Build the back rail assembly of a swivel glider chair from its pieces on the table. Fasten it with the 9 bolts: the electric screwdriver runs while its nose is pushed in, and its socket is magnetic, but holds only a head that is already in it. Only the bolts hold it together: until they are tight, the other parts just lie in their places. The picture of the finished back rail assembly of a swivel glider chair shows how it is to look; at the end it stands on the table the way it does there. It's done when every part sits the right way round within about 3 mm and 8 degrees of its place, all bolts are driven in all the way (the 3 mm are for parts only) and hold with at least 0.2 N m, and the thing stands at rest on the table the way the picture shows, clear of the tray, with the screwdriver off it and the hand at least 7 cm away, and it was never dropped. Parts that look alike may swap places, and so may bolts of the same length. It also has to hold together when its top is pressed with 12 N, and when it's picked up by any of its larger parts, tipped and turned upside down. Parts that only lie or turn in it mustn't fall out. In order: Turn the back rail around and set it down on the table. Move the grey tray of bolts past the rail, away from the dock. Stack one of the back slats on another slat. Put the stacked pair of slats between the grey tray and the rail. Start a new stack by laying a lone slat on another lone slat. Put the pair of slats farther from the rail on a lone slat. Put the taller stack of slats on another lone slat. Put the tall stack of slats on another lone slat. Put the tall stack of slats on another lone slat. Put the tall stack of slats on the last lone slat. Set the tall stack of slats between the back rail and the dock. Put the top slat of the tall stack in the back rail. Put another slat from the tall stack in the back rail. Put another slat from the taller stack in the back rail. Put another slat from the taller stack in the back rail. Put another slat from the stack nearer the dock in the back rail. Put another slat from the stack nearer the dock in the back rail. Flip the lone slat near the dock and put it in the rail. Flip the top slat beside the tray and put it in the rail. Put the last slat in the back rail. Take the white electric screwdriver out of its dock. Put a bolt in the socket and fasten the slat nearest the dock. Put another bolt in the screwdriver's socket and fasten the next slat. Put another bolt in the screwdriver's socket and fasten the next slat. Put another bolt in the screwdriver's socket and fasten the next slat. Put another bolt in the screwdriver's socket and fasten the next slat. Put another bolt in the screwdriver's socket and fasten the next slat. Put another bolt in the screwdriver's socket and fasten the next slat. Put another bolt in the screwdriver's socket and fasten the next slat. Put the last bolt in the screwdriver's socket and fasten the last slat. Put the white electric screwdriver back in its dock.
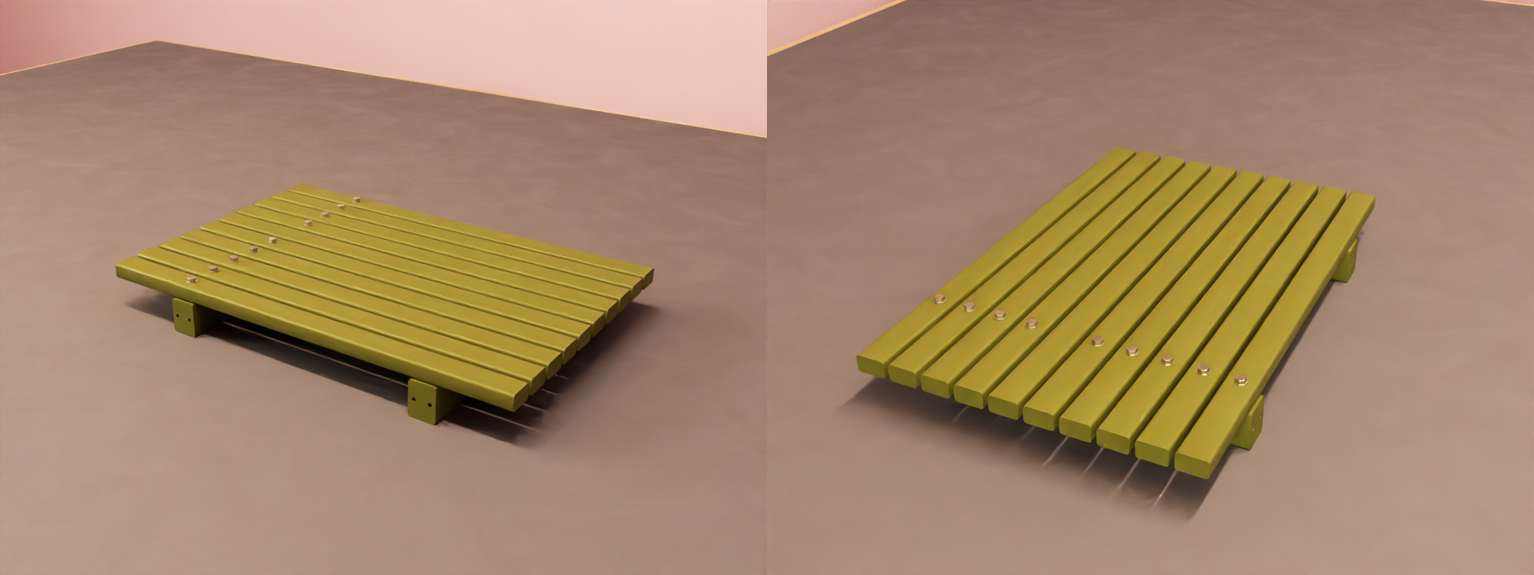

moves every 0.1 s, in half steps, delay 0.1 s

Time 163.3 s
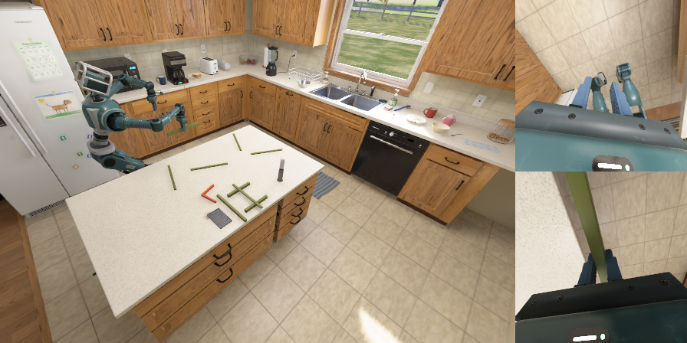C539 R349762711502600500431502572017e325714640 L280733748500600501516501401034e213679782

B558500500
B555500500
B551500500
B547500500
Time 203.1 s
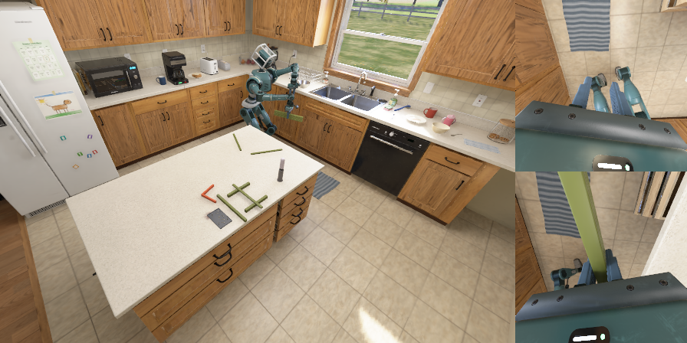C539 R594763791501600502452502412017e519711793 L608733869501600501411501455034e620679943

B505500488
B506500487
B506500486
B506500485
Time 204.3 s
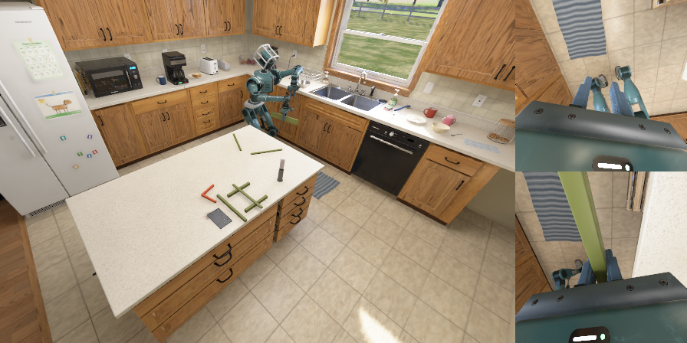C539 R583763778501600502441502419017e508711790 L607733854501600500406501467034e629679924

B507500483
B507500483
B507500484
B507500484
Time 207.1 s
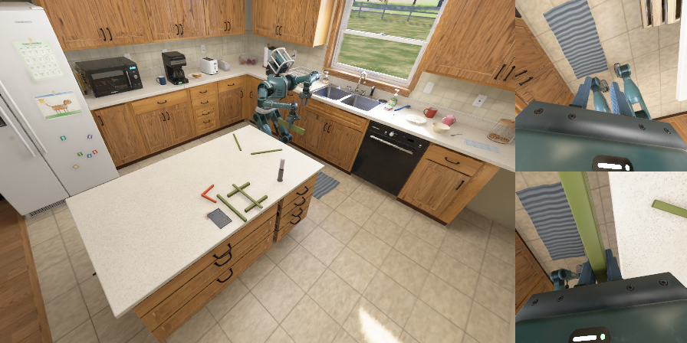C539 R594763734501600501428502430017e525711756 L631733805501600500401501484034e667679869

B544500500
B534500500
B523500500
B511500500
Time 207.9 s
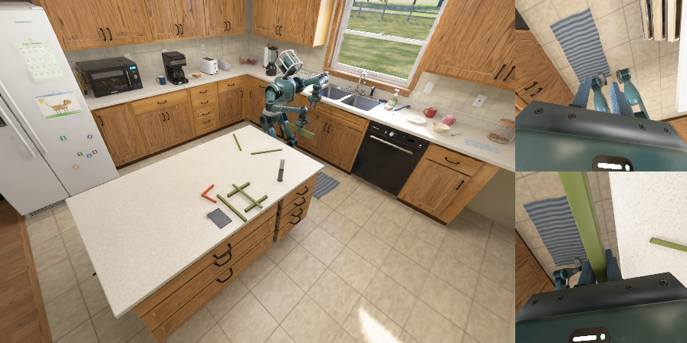C539 R613763715501600501428502430017e542711739 L649733786501600500401501484034e683679852

hold
hold
hold
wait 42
R486498493500494500500
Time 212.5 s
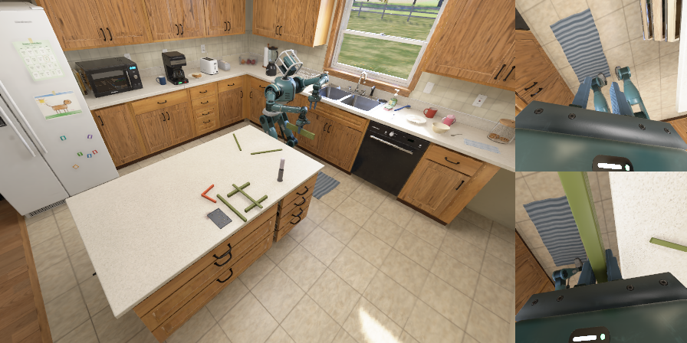C539 R613763715501600501428502430017e542711739 L650733786501600500401501484034e683679852

R469498482500488500500
R442498466500480500500
R421498452500470500500
R412500447500466500500
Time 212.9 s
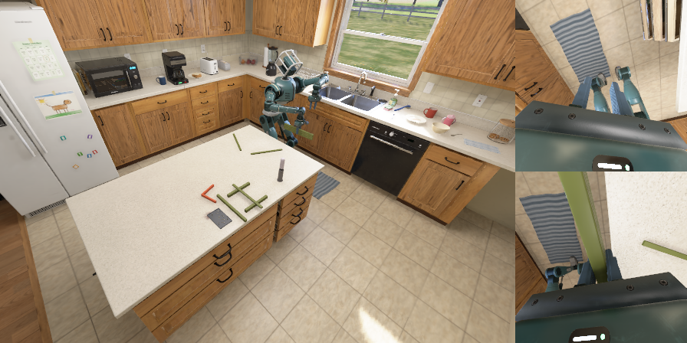C539 R606763711501600501435502424017e536711740 L650733786501600500401501484034e683679852

R407502448500466500500
R406502446500464500500
R409502447498464501500
R412502447498464501500e466494513
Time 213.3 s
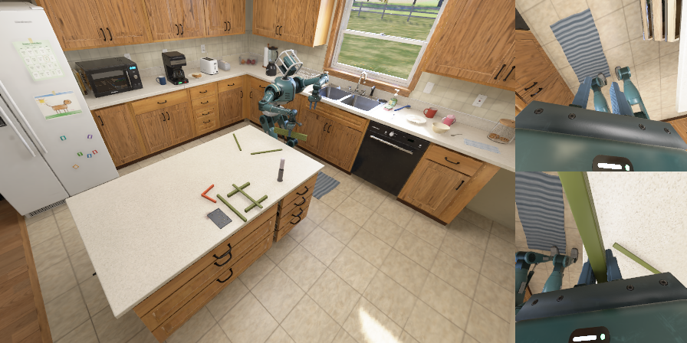C539 R588763700501600502455502411017e524712743 L650733786501600500401501484034e683679852

R410504448500464500500
R407504448500464500500
R405504445498464501500
R406502444498464501500
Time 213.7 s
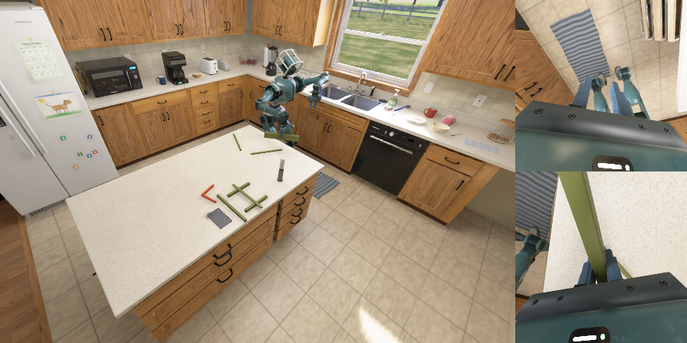C539 R566765687500600502485502401017e518711745 L650733786501600500401501484034e684678852

R406500444498464501500
R408500445498464501500
R410502445498466501500
R431502454498472501500
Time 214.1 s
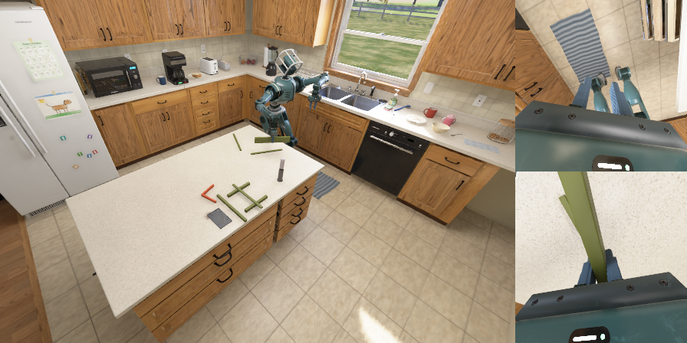C539 R545766674500600502513502401017e518712745 L650733786501600500401501484034e684678852

R454500468498480501500
R477498483498490501500
hold
hold
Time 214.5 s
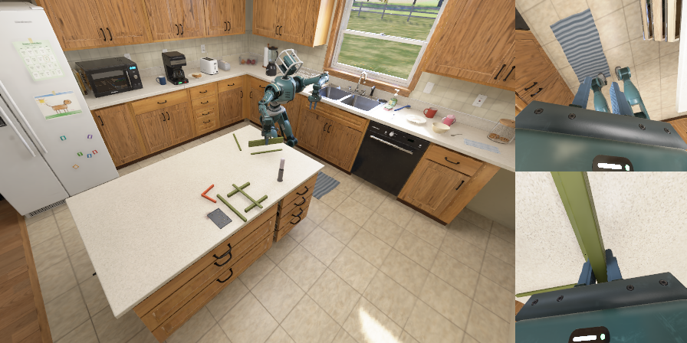C539 R533766667499600501528501404017e526712743 L650733786501600500401501484034e684678852

hold
R500498500
hold
hold
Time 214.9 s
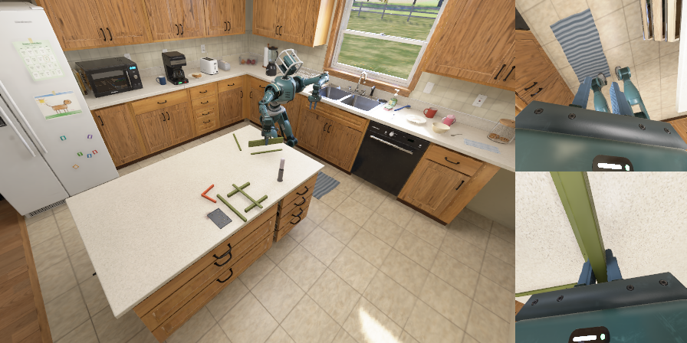C539 R534766667499600501528501404017e526712742 L650733786501600500401501484034e684678852

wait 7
R501498502
R504508510
R504522520
R507540536
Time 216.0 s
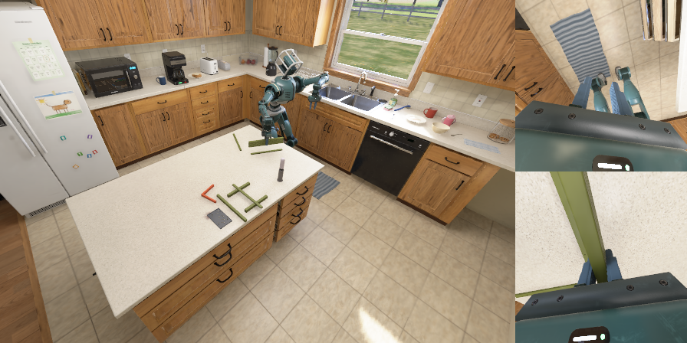C539 R534767668499600501528501404017e524712743 L650733786501600500401501484034e684678852

R512554550
R514564562
R514568562
R511566549
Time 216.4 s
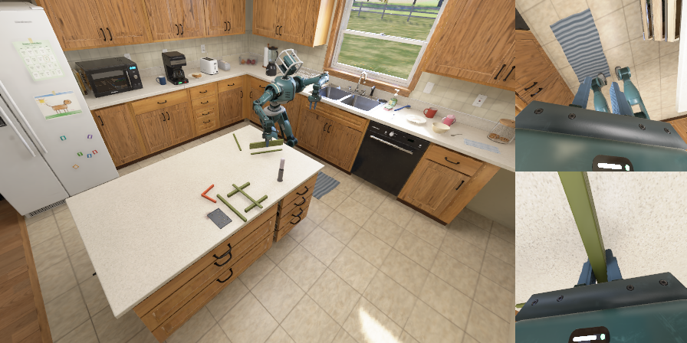C539 R536779678499600500528501404017e511715749 L650733786501600500401501484034e684678852

R506560534
R504550520
R501536507
R501522502
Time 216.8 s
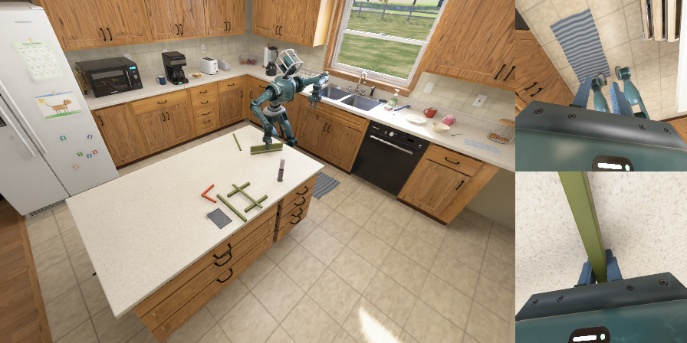C539 R538793686499600501528501404017e506717752 L650733786501600500401501484034e684678852

R503510500
R500502500
R500500500500500500515
R500500500500500500509
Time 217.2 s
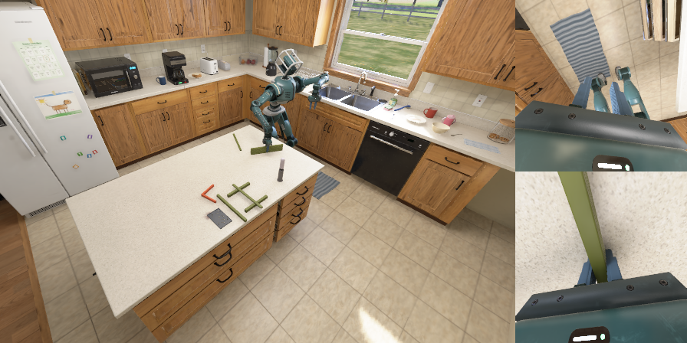C539 R538797686499600501528501404017e507718751 L650733786501600500401501484034e684678852

hold
hold
hold
R500502500
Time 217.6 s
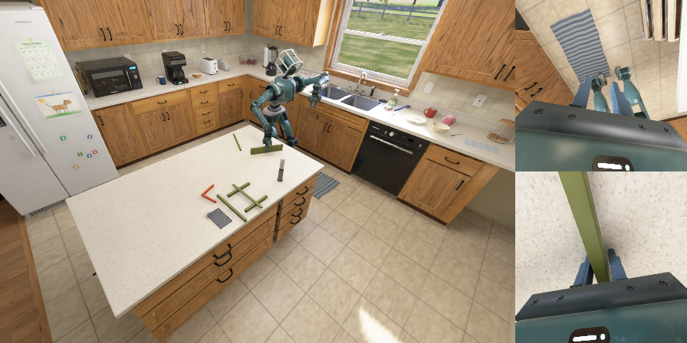C539 R538797686499600501528501404026e507718751 L650733786501600500401501484034e684678852

R500506500
R500510500
R500512500
R500510500
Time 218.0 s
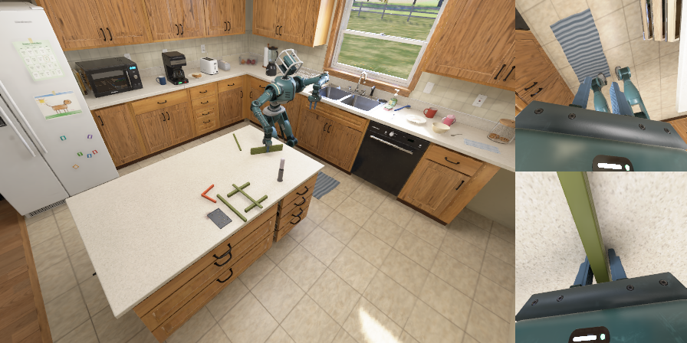C539 R538798686499600501528501404026e508718751 L650733786501600500401501484034e684678852

R500508500
hold
hold
R500500500500500500474
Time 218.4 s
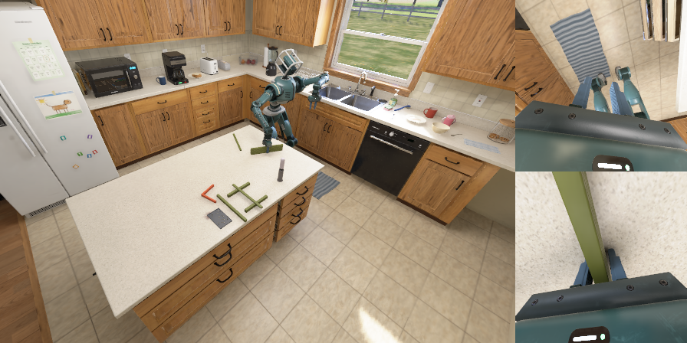C539 R538800686499600501528501404026e508719751 L650733786501600500401501484034e684678852

hold
hold
R500500500
hold
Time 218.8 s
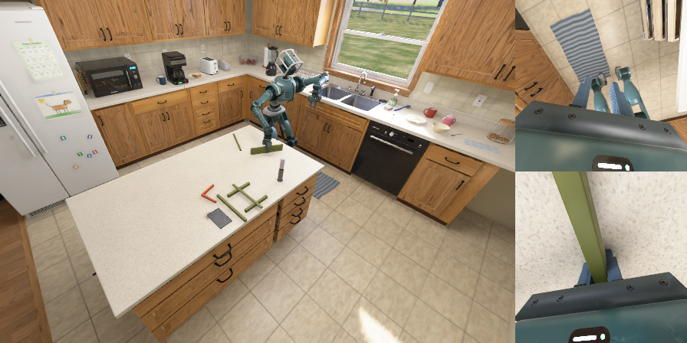C539 R538800686499600501528501404018e508719751 L650733786501600500401501484034e684678852

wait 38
R500494500
R500484500
R496464501500502500500
R484442506500506500500
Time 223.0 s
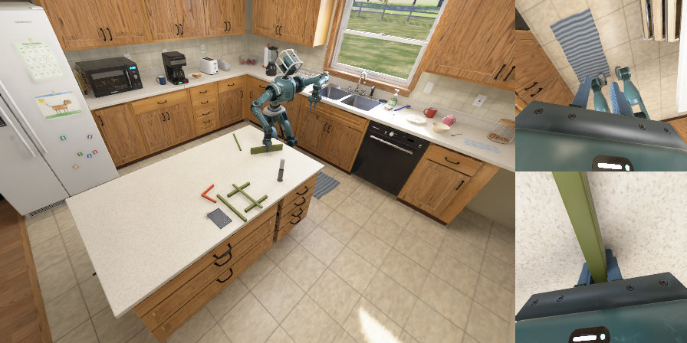C539 R538798686499600501528501404017e508718751 L650733786501600500401501484034e684678852

R463436516500516500500
R437450531500532500500
R419466541502542499500
R410474546502544499500
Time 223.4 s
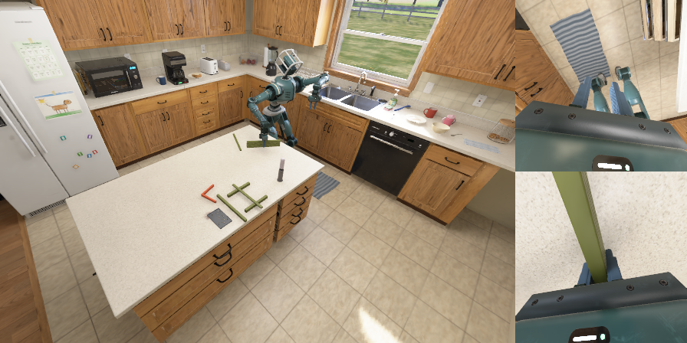C539 R528786691499600501511501401017e499712757 L650733786501600500401501484034e684678852

R406476547500546500500e446468557
R406474547500546500500
R403474547501548502500e456470559
R401474548501548502500
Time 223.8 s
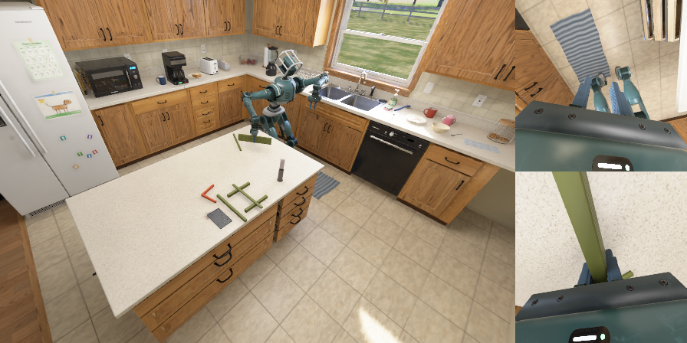C539 R509782700500600501480501402017e487705769 L650733786501600500401501484034e683679852

R405478546500546500500
R403476547501546502500
R407472546500546500500
R409472547500546500500
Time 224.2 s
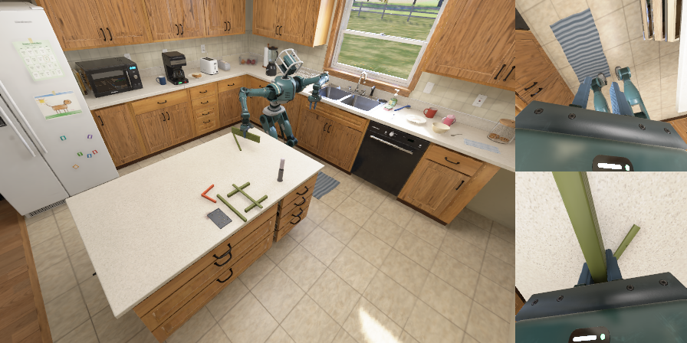C539 R485776711500600502442501419017e479699782 L650733786501600500401501484034e684677852

R404474548500548500500
R406476547500546500500
R405474546500546500500
R407472546501546502500
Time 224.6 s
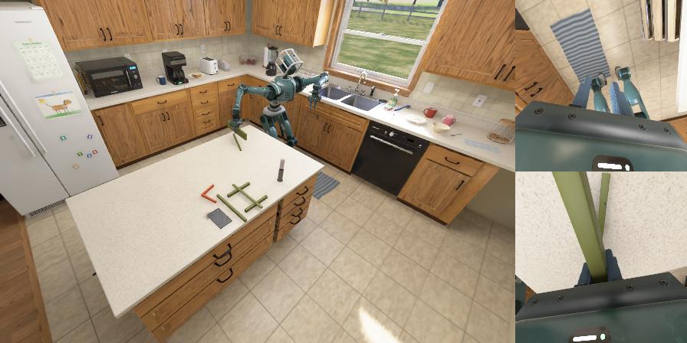C539 R466772720501600501419502441017e476694792 L650733786501600500401501484034e684677852

R419476541501540502500
R440482531500530500500
R463488519500518500500
R485492507501508502500
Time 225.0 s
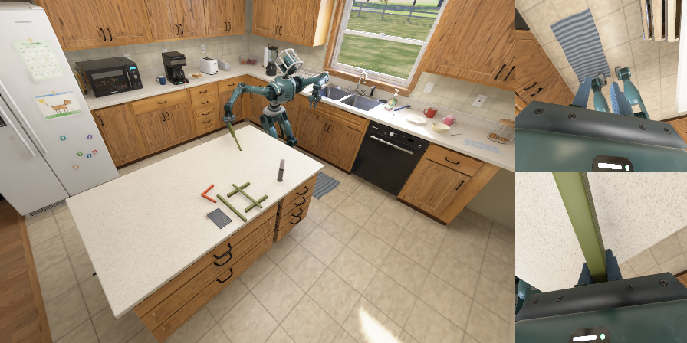C539 R447767729502600501405502470017e474693798 L650733786501600500401501484034e684677852

hold
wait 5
R500498500
hold
hold
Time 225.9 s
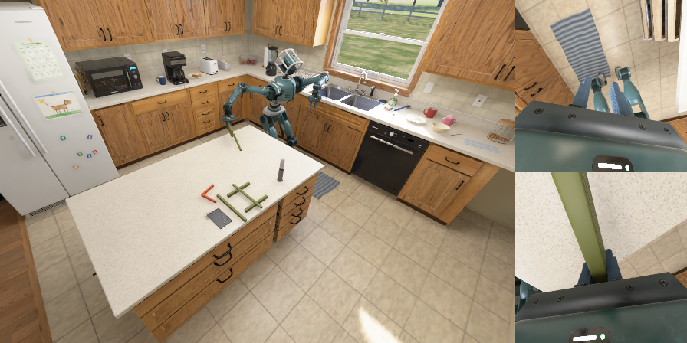C539 R446766730501600501404501472017e474693798 L650733786501600500401501484034e684677852

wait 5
R503498500
R511508498
R522522494
R539544490
R554560485
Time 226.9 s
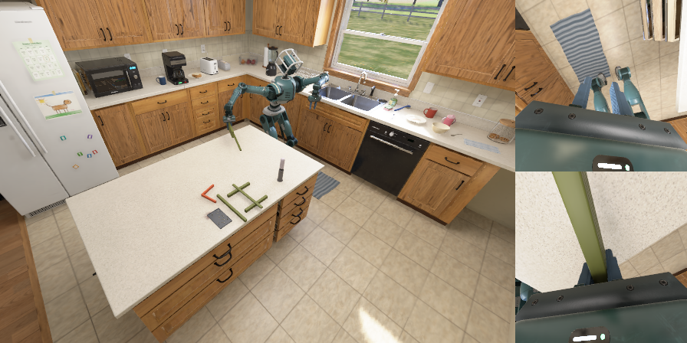C539 R449769729501600501404501472017e474694798 L650733786501600500401501484034e684677852

R561568485
R559568486
R549566489
R535558491
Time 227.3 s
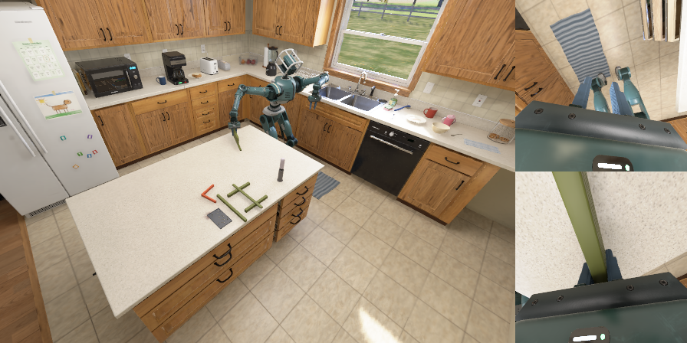C539 R461784726501600501404501472017e475697793 L650733786501600500401501484034e684677852

R519546494
R504534499
R498520501
R500506500
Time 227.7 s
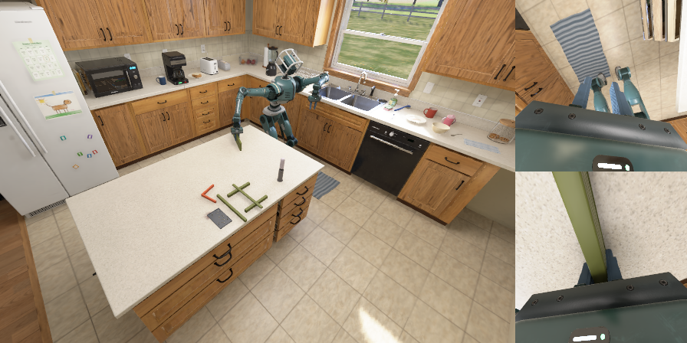C539 R466796725501600501404502472017e476701788 L650733786501600500401501484034e684677852

R500500500
R500500500500500500515
R500500500500500500509
hold
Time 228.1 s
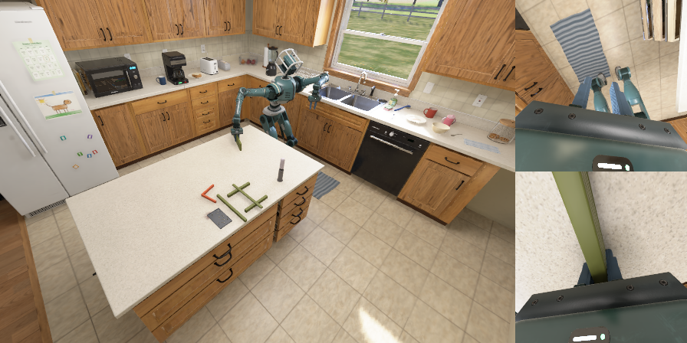C539 R466797725501600501404501472022e477701787 L650733786501600500401501484034e684677852

hold
hold
R498502501
R498504501
R500508500
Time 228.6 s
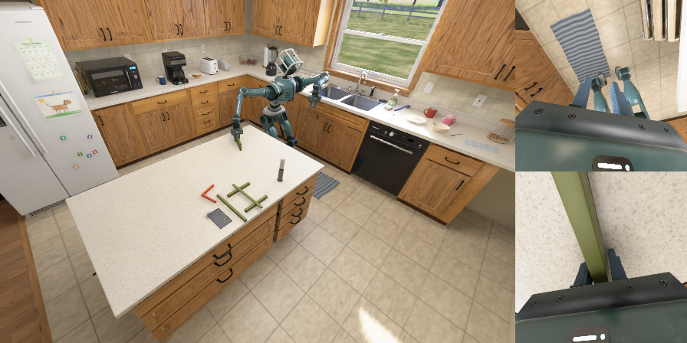C539 R465797725501600501404501472026e477701787 L650733786501600500401501484034e684677852

R502512499
R500510500
R500506500
hold
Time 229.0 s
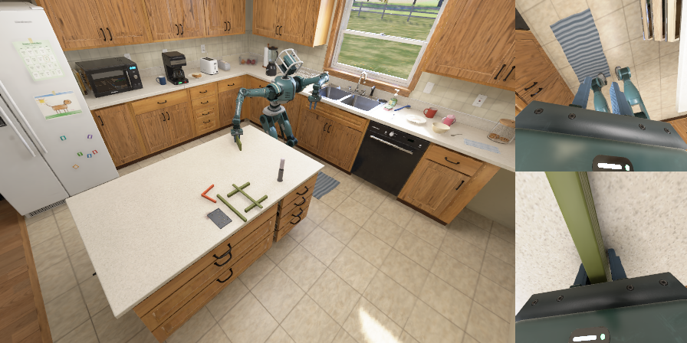C539 R465799725501600501404501472026e477702787 L650733786501600500401501484034e684677852

hold
R500500500500500500474
hold
hold
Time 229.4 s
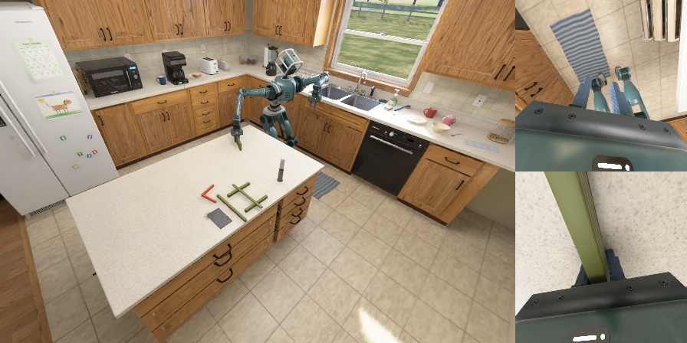C539 R466799725501600501404501472023e477702786 L650733786501600500401501484034e684677852

hold
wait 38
R500498500
R500488500
R503472500
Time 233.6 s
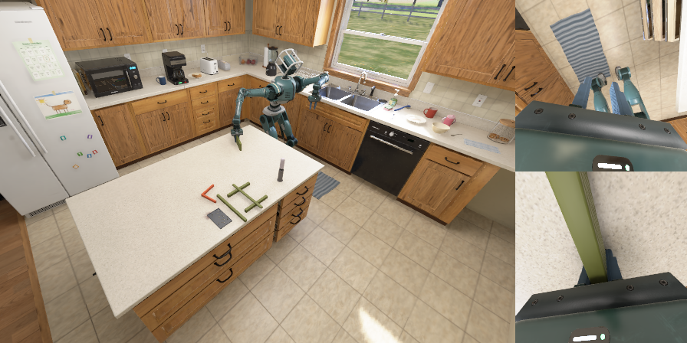C539 R466799725501600501404502472017e477702786 L650733786501600500401501484034e684677852

R511448498500498500500
R526430499
R553434497500494500500
R577448494500492500500
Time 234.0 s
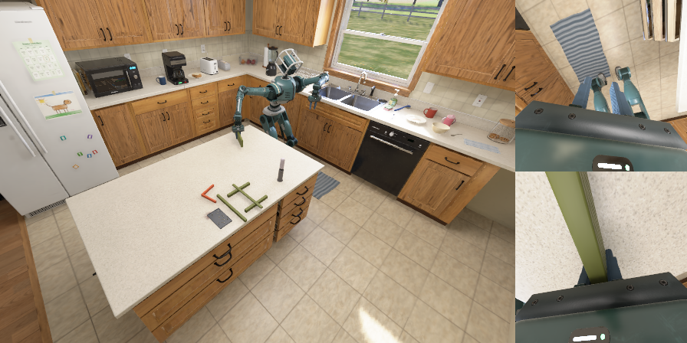C539 R470788725501600501405501470017e476698790 L650733786501600500401501484034e684677852

R594458493499492498500e501486504
R597462493499492498500
R598460494502490499500
R598460494502490499500
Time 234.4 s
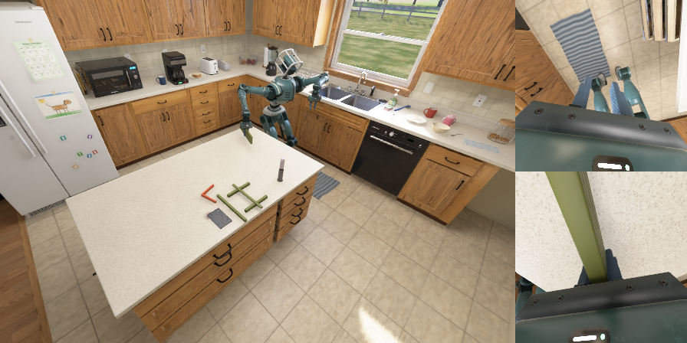C539 R490779723501600501407501464017e476694791 L650733786501600500401501484034e684677852

R600460493500490500500
R598460494500490500500
R598458494499490498500
R598460494500490497500e512520465
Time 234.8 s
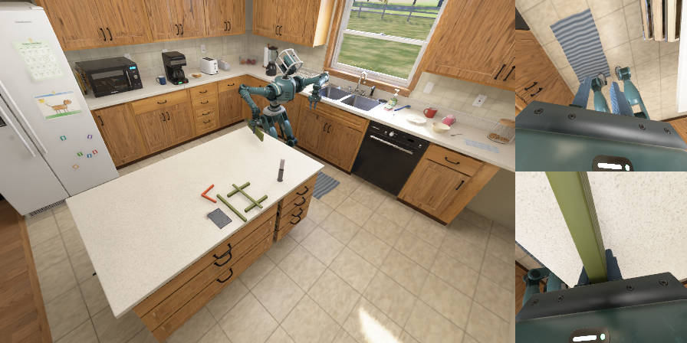C539 R512770722501600501410501457017e478693787 L650733786501600500401501484034e684677852

R598460492502490499500
R599462489500492500500
R598462492499492498500
R597462496499490498500
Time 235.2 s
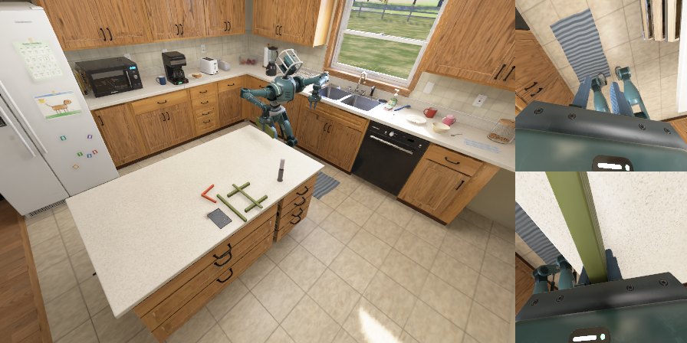C539 R531763720501600502412502452017e482698777 L650733786501600500401501484034e684678852

R594462496500490500500
R595460494500490500500
R600458493499490498500
R600460493499490498500
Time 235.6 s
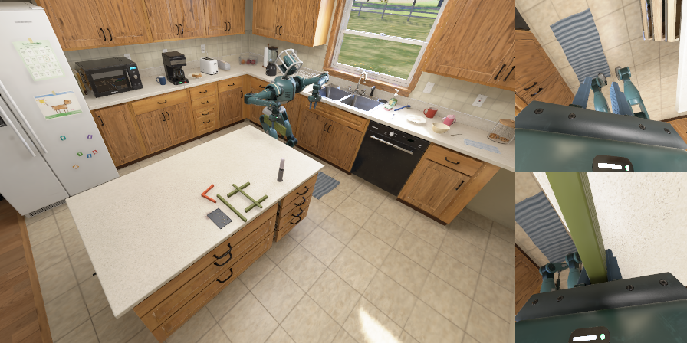C539 R553755719501600502416502445017e492706763 L650733786501600500401501484034e684678852

R600460493499490498500
R603460493500490500500
R600460493500490500500e597518448
R598460494499490498500e594496456
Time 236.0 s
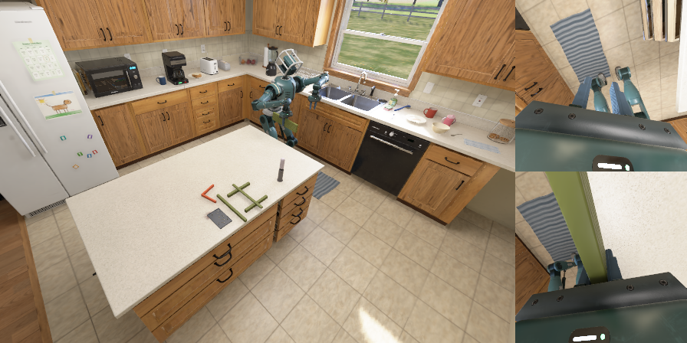C539 R578745718501600502421502439017e510714749 L650733786501600500401501484034e684678852

R595460494499492498500e589476465
R596456491499492498500e590462473
R596458491499490498500e586448481 Le500498500
R591464492499490498500e580446489
